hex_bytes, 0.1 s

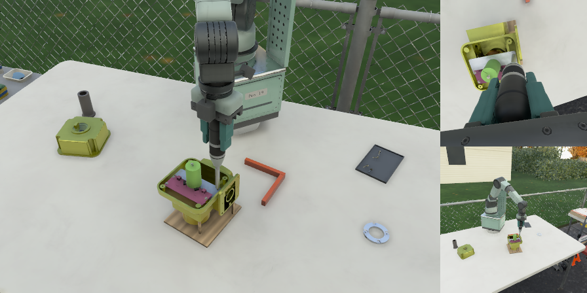R -9 524 644, 0 100 0, 82 0 -58, 36. Camera 810, 0 65 76, 100 0 0

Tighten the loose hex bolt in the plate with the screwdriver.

7FF801809800800800FF6
